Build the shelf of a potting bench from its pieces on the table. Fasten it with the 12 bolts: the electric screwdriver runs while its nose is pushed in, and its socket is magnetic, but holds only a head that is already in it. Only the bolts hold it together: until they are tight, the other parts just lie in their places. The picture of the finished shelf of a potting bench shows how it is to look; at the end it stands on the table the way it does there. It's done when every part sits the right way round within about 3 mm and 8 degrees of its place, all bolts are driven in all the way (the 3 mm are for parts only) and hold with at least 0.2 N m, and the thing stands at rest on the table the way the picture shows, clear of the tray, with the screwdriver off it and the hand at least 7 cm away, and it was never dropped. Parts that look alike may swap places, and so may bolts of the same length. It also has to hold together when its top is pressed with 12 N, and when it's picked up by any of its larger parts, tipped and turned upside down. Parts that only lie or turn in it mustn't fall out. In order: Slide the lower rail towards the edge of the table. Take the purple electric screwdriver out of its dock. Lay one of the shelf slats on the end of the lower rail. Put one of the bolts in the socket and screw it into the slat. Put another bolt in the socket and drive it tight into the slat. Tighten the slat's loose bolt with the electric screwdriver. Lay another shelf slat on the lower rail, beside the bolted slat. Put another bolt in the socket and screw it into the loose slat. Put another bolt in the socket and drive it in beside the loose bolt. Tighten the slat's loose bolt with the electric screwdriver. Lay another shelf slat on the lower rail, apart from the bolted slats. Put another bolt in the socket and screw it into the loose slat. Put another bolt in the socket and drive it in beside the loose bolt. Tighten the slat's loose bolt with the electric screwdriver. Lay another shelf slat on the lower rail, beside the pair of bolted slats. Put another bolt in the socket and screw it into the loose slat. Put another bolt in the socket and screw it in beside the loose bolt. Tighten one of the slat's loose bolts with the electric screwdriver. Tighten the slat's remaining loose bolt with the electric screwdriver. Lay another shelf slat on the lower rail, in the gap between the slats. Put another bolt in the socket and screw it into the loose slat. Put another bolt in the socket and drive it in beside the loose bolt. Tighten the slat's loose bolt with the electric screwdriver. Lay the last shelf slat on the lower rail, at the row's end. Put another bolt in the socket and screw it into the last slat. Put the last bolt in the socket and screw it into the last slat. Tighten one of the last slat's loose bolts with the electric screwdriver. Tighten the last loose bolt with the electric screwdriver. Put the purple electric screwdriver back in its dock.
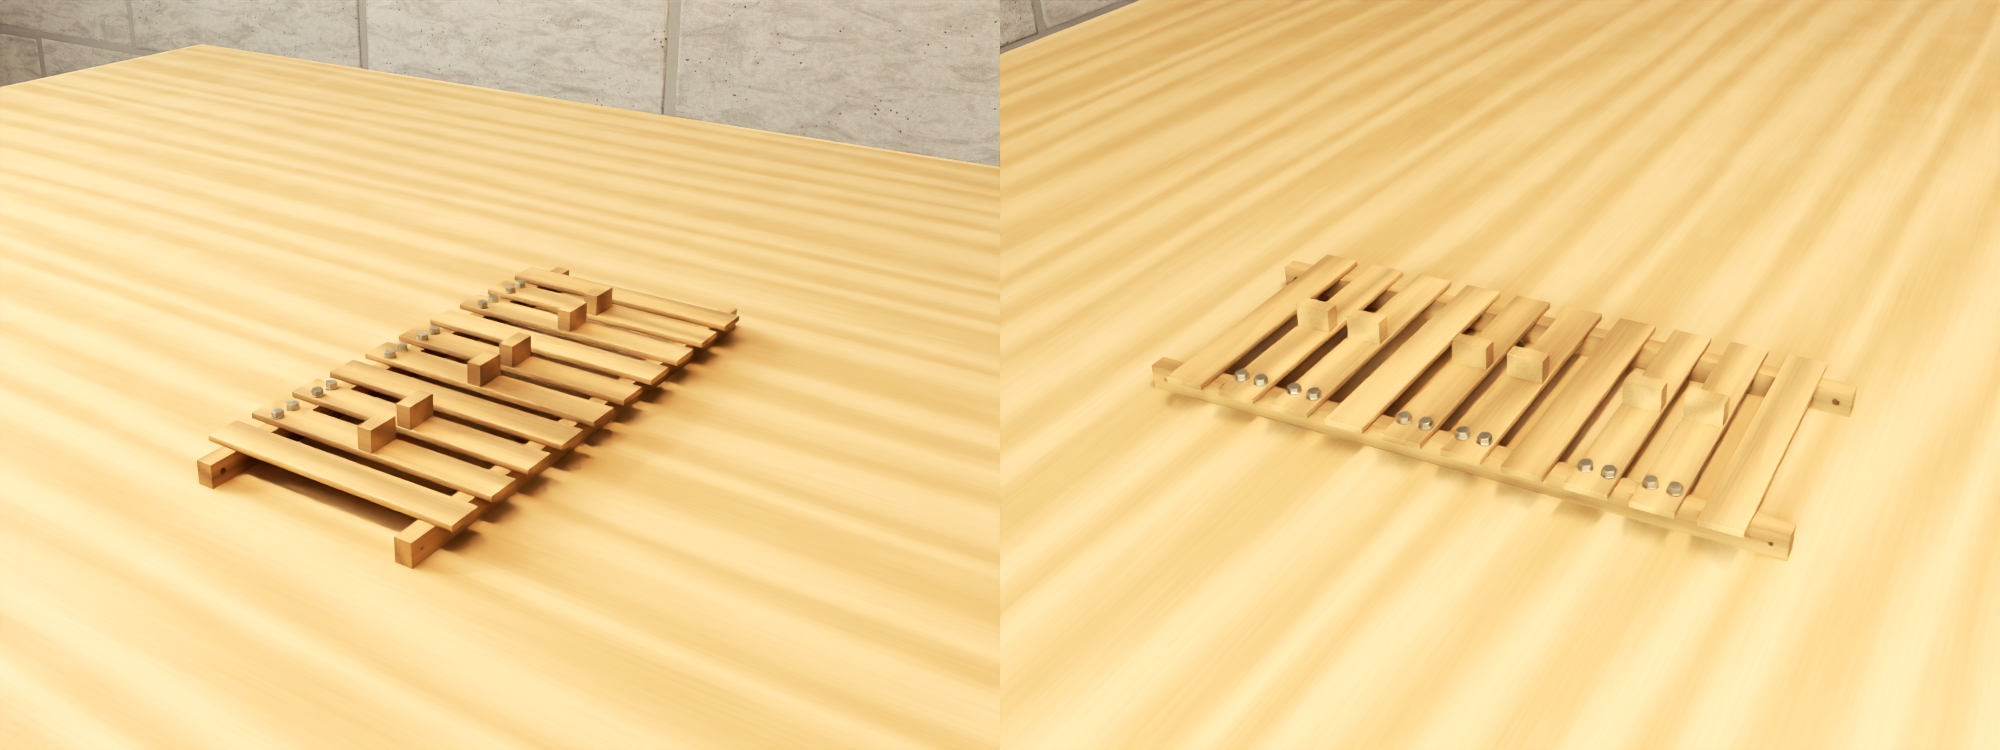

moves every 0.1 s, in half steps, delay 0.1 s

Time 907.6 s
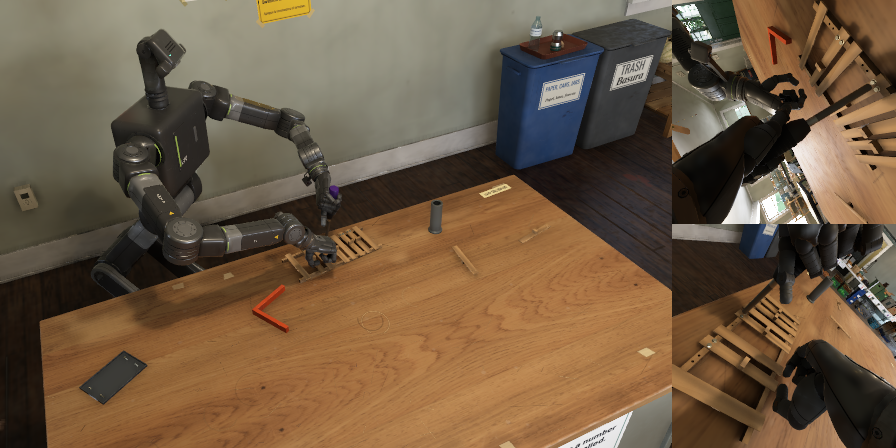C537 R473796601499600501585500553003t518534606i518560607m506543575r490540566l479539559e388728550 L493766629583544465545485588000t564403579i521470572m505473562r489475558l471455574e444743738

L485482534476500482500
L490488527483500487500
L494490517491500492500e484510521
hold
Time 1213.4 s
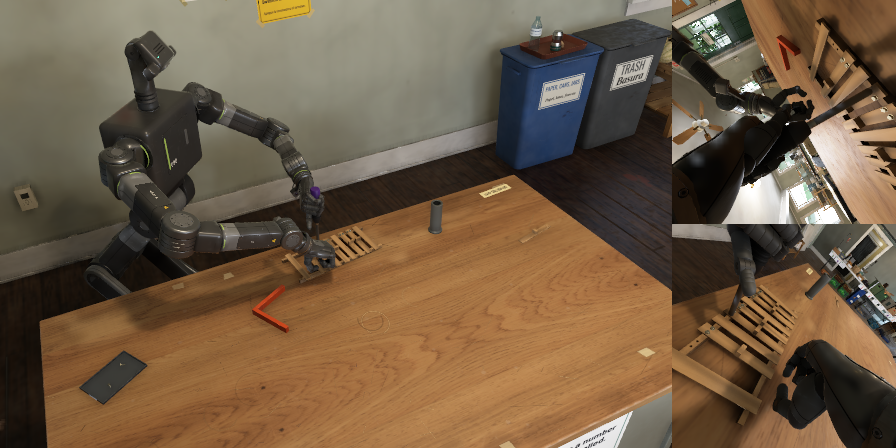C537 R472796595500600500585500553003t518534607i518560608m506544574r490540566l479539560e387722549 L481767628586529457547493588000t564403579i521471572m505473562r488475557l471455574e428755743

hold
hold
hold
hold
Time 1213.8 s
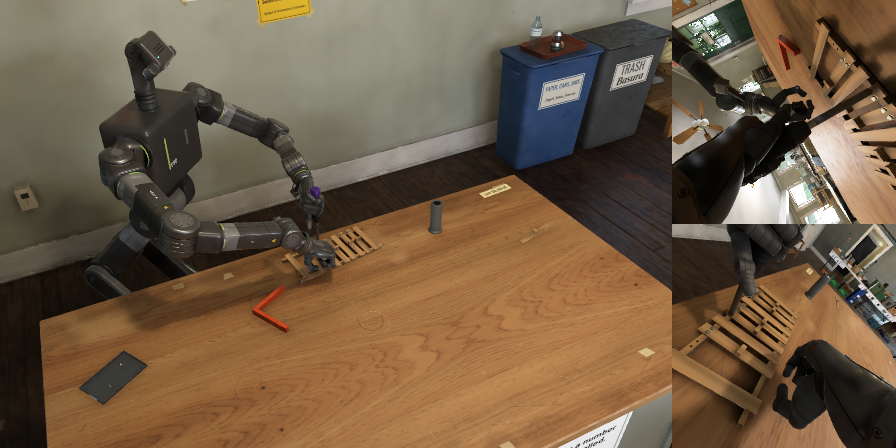C537 R472796595500600500585500553003t518534607i518560608m506544574r490540566l479539560e387722549 L481767628586529457547493588000t564403579i521471572m505473562r488475557l471455574e428755743

hold
hold
hold
hold
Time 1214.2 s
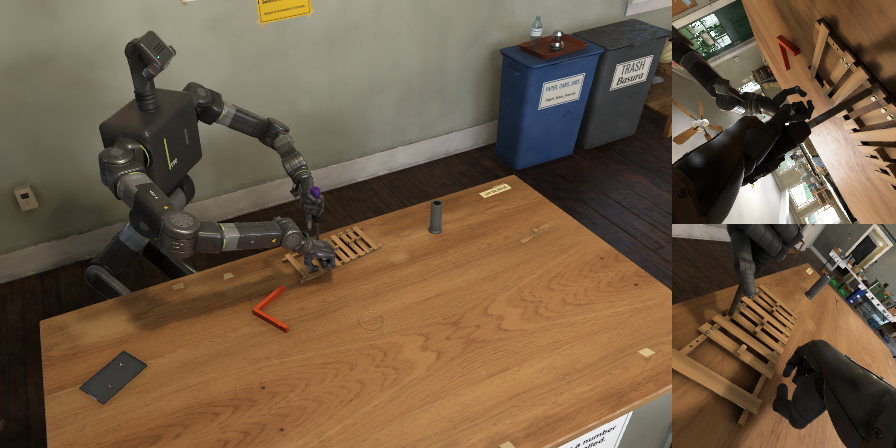C537 R472796595500600500585500553003t518534607i518560608m506544574r490540566l479539560e387722549 L481767628586529457547493588000t564403579i521471572m505473562r488475557l471455574e428755743

hold
hold
L501514502
L499508503
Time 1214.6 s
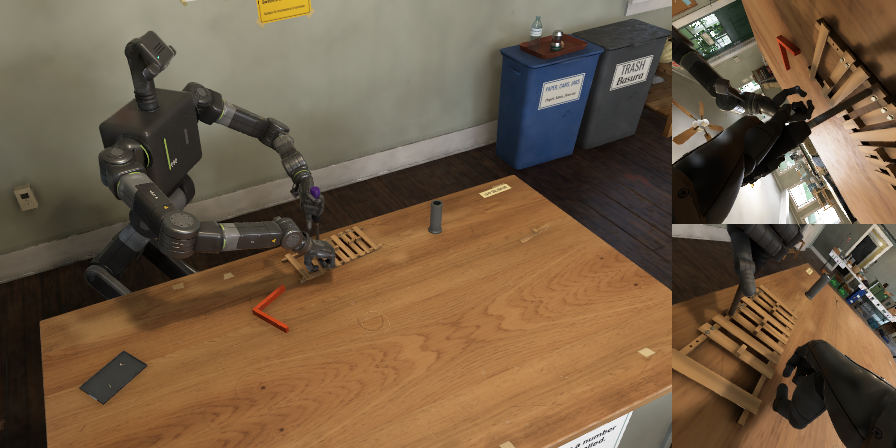C537 R472796595500600500585500553003t518534607i518560608m506544574r490540566l479539560e387722549 L481767628586529457547493588000t564403579i521471572m505473562r488475557l471455574e428755743

L498504504
L498498504
L498494504
L497496502
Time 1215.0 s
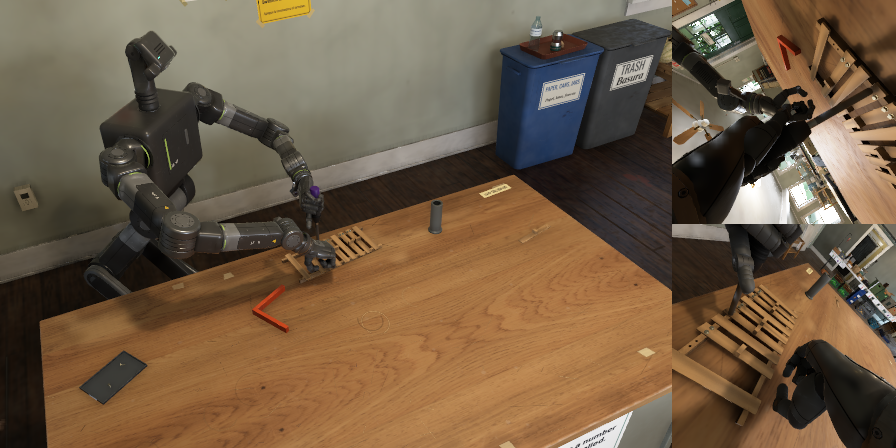C537 R472796595499600501585500553003t518534607i518560608m506544574r490540566l479539560e387722549 L481766629586528457547493588000t564403579i521471573m505473562r488475557l471455574e428755744

L497498502
hold
hold
hold
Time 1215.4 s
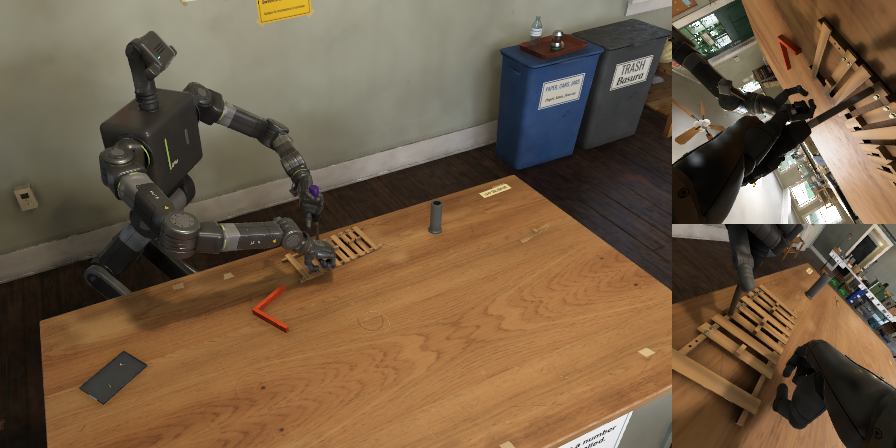C537 R472796595499600500585500553003t518534607i518560608m506544574r490540566l479539560e387722549 L480766629586527457546493588000t564403579i521471573m505473562r488475557l471455574e427756744

hold
hold
hold
hold
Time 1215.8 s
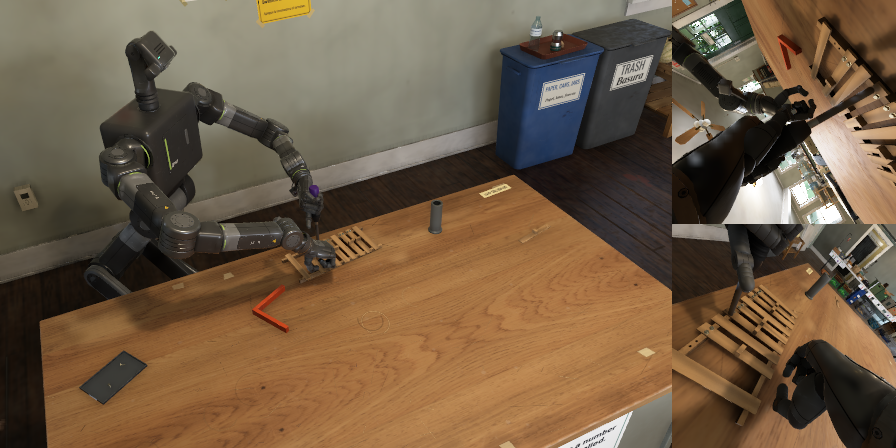C537 R472796595499600500585500553003t518534607i518560608m506544574r490540566l479539560e387722549 L480766629586527457546493588000t564403579i521471573m505473562r488475557l471455574e427756744

hold
hold
hold
hold
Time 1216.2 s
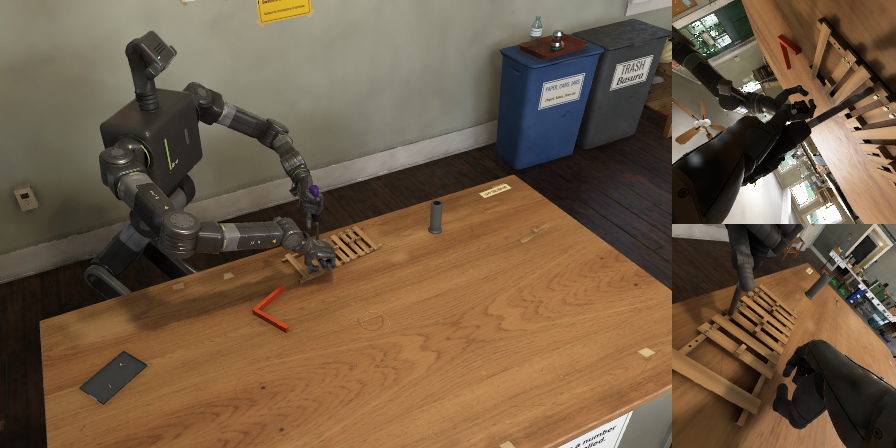C537 R472796595499600500585500553003t518534607i518560608m506544574r490540566l479539560e387722549 L480766629586527457546493588000t564403579i521471573m505473562r488475557l471455574e427756744

L500500500498500501500
L505500501500500504500
L513502499502500511500
L524506498504500519500
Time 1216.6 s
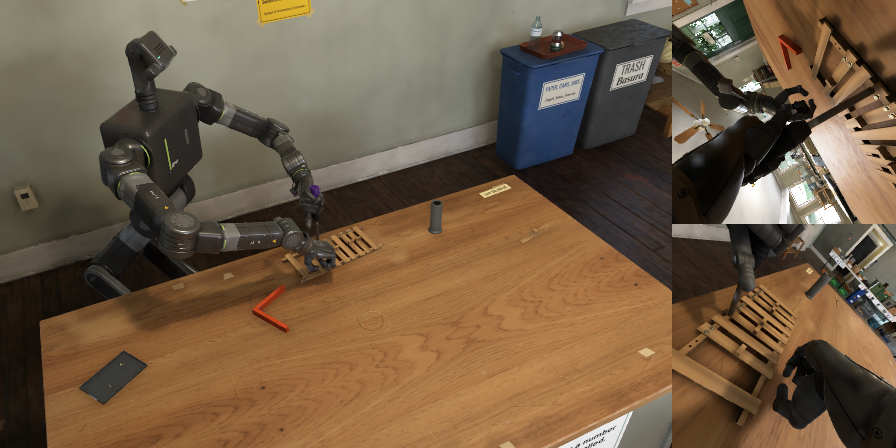C537 R472796595499600500585500553003t518534607i518560608m506544574r490540566l479539560e387722549 L481766629585529457547493588000t564404579i521471573m505473562r489475557l471455574e428755744

L533508493505500525500e539452487
L539514491506500531500
L541516490507500533500
L541520490508500534500
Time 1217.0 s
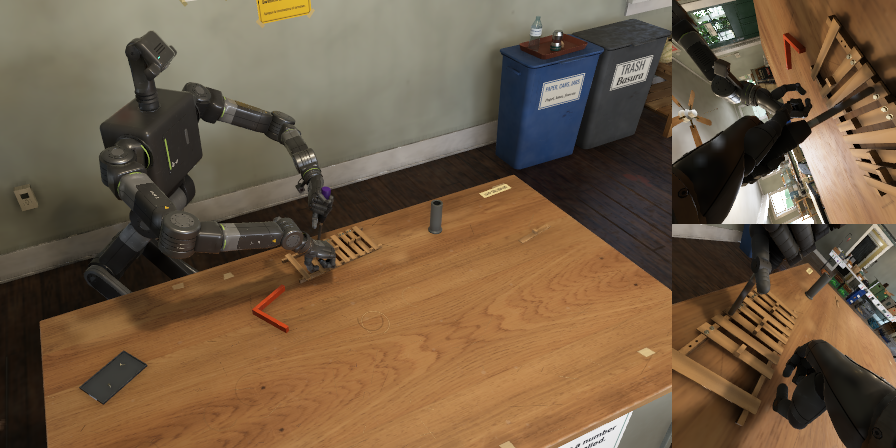C537 R472796595499600500585500553003t518534607i518560608m506544574r490540566l479539560e387722549 L487769627579546459547498588000t564404579i521471573m505473562r489475557l471455574e434747741

L541522490507500533500e530460464
L537524492506500531500
L531522494505500529500
L521516497503500521500
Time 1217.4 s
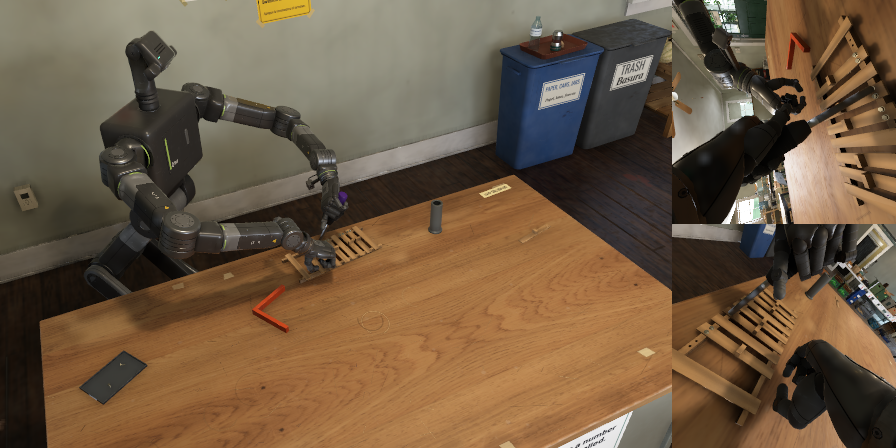C537 R472796595499600500585500553003t518534607i518560608m506544574r490540566l479539560e387722549 L495774626566565462547505588000t564403579i521471573m505473562r489475557l471455574e441739734

L512506497501500513500
L506492499
L502476499500500500500
L498462501
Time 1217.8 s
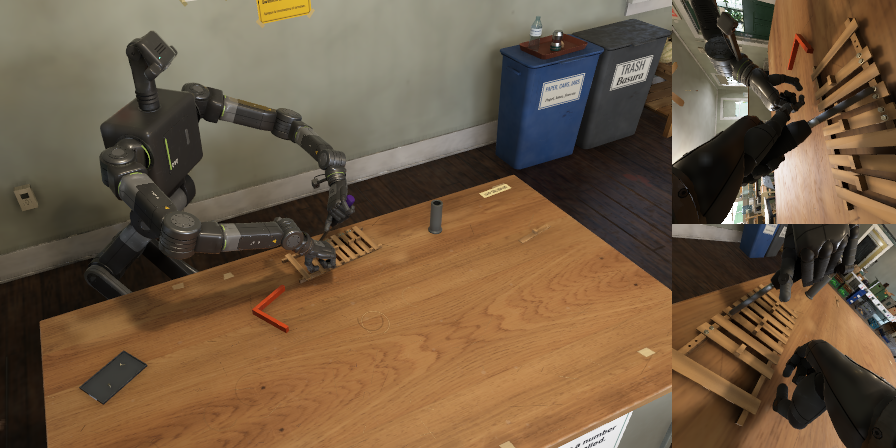C537 R472796595499600501585500553003t518534607i518560608m506544574r490540566l479539560e387722549 L497776625559571463546508588000t565404579i521471573m505473563r489475557l471455574e442738730

L496456500
L496462500
L497468499
hold
